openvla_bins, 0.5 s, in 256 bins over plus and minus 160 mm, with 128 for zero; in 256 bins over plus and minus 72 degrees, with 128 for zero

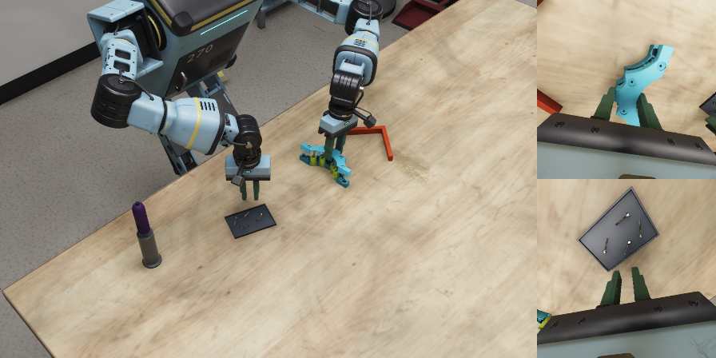R -47 41 1683, 3 71 70, -100 0 5, 20. L 178 -74 1774, -9 79 60, -69 38 -61, 37. Base. Camera 1251, -4 -71 -70

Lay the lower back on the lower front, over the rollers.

128 128 128 128 128 128 46 127 128 126 137 135 121 1 128 128 128
